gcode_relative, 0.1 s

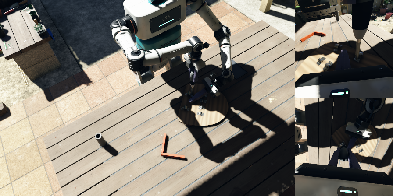R 414 -5 185, 0 0 -100, 100 -1 0, 31. L 454 -43 28, -16 -88 -45, -98 18 0, 0. Base. Camera 1113 -584 1287, -54 21 -81, 51 85 -12

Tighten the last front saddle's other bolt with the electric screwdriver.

T1 G91 G1 X-12.2 Y-11.3 Z0.4 A0.0 B0.0 C0.0 S21.8
